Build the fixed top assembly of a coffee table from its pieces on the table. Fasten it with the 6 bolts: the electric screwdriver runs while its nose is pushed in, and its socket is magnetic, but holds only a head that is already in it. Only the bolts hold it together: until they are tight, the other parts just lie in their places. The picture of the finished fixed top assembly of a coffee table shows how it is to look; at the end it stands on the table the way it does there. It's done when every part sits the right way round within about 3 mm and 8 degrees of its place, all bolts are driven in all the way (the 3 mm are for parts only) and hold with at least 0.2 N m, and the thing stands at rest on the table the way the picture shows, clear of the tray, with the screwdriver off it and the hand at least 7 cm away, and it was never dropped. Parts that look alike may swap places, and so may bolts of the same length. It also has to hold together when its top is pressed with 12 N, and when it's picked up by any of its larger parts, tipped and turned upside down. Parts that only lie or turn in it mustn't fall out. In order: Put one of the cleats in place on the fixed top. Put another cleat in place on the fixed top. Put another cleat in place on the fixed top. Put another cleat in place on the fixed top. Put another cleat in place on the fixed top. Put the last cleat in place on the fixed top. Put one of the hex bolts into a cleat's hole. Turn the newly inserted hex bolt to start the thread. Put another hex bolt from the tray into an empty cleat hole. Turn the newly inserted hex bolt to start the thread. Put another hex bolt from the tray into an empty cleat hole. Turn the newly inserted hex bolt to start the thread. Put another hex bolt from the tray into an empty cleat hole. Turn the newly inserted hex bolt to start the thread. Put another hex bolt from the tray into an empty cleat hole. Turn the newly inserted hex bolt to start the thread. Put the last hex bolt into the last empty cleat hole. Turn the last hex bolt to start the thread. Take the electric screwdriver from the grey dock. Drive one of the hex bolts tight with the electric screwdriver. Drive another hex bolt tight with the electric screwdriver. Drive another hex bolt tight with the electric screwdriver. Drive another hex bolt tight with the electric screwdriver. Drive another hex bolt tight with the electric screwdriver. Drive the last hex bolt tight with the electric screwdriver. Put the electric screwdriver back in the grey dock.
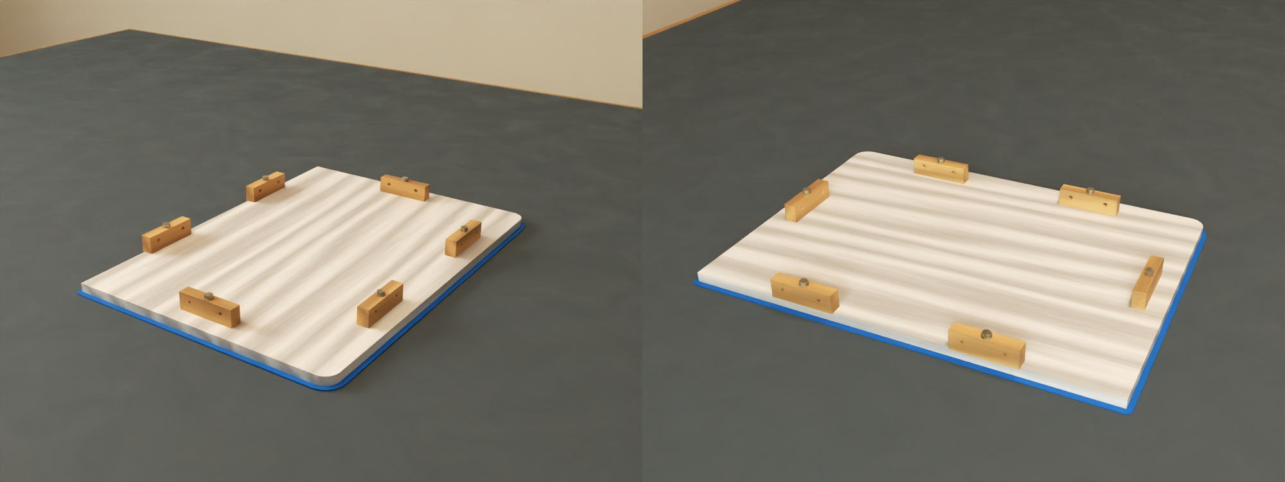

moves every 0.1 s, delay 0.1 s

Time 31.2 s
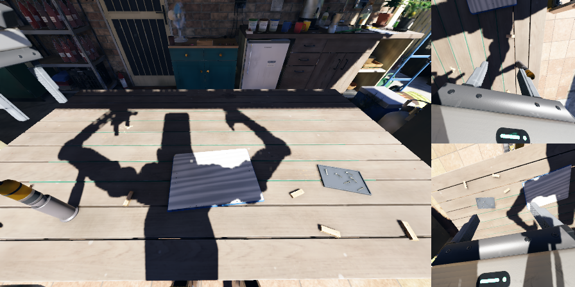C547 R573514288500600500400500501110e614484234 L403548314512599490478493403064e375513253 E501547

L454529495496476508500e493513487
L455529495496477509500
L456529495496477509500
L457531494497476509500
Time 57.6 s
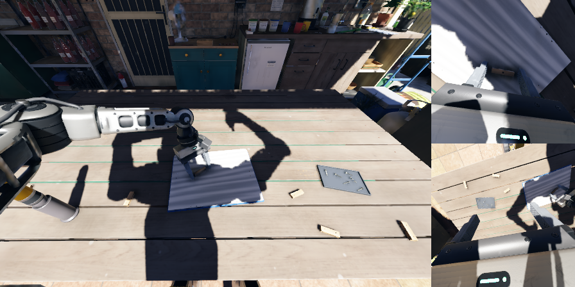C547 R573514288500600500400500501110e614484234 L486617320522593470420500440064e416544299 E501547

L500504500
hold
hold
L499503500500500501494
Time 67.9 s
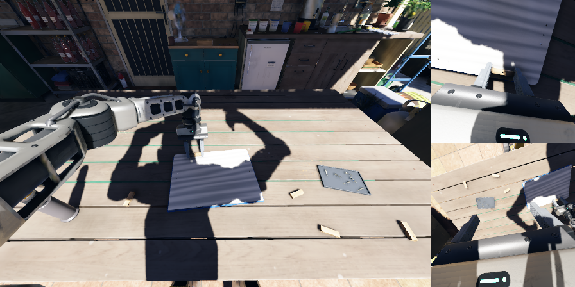C547 R573514288500600500400500501110e615484234 L479617339504592462401500489046e436545304 E501547

L500502500
hold
L500502500
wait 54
L500502500500500500514
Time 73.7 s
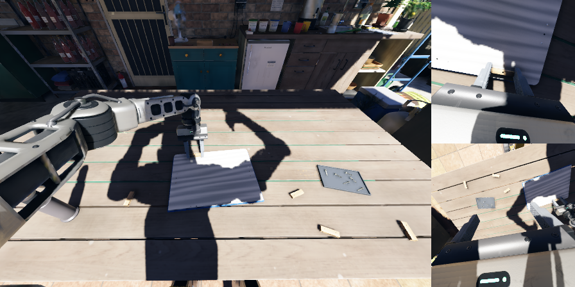C547 R573514288500600501400500501110e615484234 L479617340504592462401500490046e437546304 E501547

L500502500500500500512
hold
hold
L499500500
L499495500
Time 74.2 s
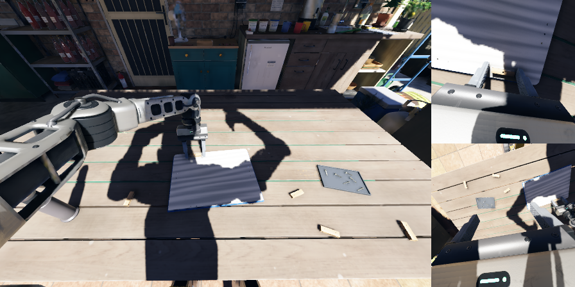C547 R573514288500600501400500501110e614484234 L479617340504592462401500490059e437546304 E501547

L496488499501499501500
L489481499504497502500
L477480498508494503500
L463485497512491504500
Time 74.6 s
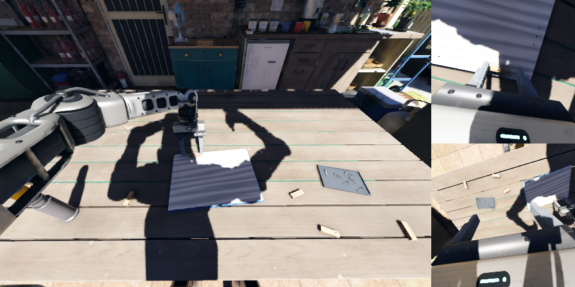C547 R573514288500600500400500501110e614484234 L473610339503595468401498485058e426540303 E501547

L452490495515489505500
L447492494516488504500e442481475
L447493493516487503500
L448493494517487503500
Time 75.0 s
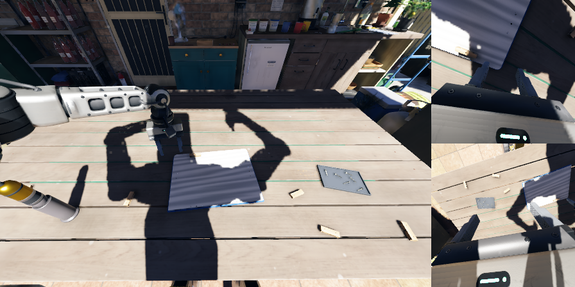C547 R573514288500600500400500501110e615484234 L448606336500600496407498464058e401533293 E501547

L448494495516488503506
L448494495515488501500
L447496496513490500500
L447499496509493500500
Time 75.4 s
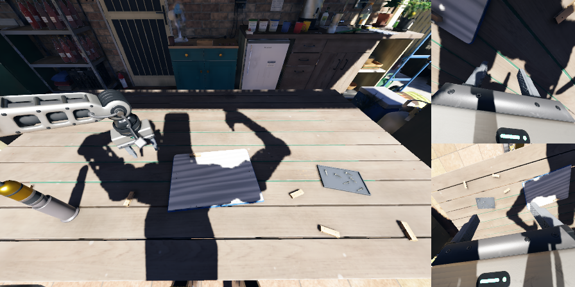C547 R573514288500600500400500501110e615484234 L425604334497599517414506450064e383531274 E501547

L447502495504495500500
L446504496502497500500
L445504497501498499500
L446503496501498499500
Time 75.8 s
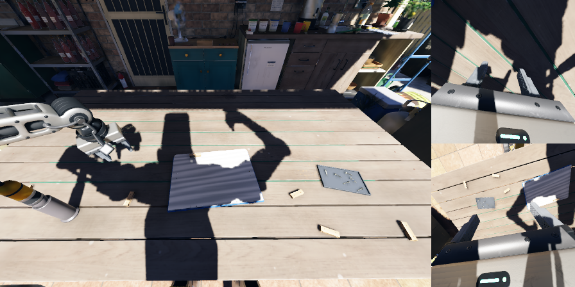C547 R573514288500600500400500501110e615484234 L405605332498598520416509446064e375531259 E501547

L447503495501497500500
L448504495501497500500
L447504496501498499500
L447504496501498499500
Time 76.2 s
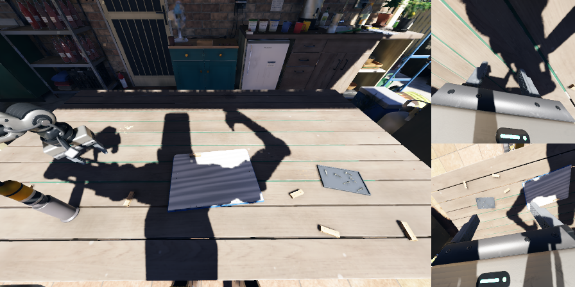C547 R573514288500600501400500501110e615484234 L381607330498598521418511443064e372532250 E501547

L448504494502498500500
L449503491504499502500
L451503485507500505500
L455503477512503510500
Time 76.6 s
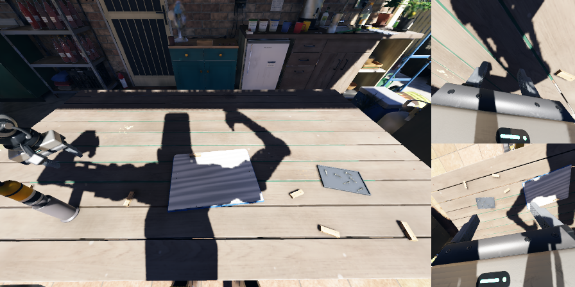C547 R573514288500600500400500501110e615484234 L357609324493595530418512443064e371532243 E501547

L457504470516505514500
L458504466518505516500e500498448
Re500500500 L460504465518505516500
L465503467516505516500e505499460
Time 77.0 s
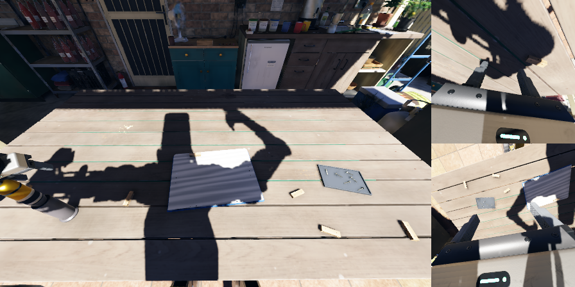C547 R573513288500600501400500501110e614484234 L339610309475581554412505453064e371529223 E501547

Re501498500 L472502473513504513500
L483502484509502508500e504506481
Re502497500 L491500493504501504500
L497501498e501506495
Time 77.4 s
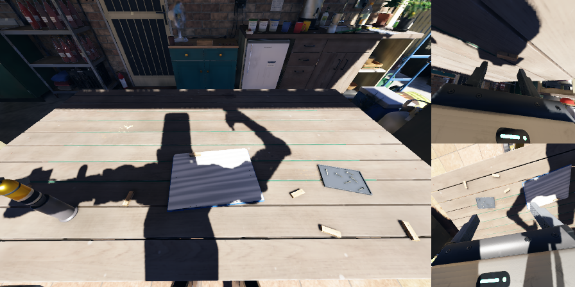C547 R573513288500600500400500501110e614483234 L332610303469571563410500456064e372529215 E501547

hold
L500501499500500500500
hold
hold
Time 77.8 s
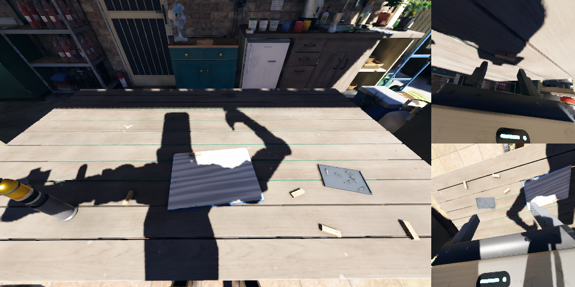C547 R573513288500600500400500501110e614483234 L332610303469571563410500456064e372530214 E501547

hold
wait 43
L500504501
L499509502
L498513502500499500500
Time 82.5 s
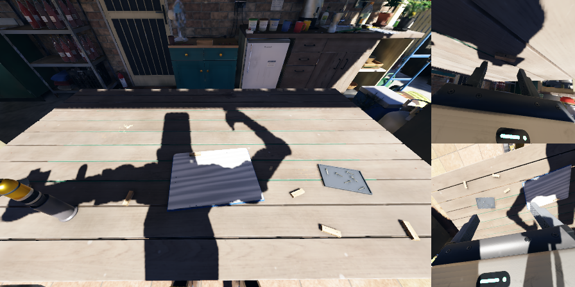C547 R573513288500600500400500501110e614483234 L332612304469571563410500456064e372530215 E501547

L498515501
L499512501
L500507501
L500504500
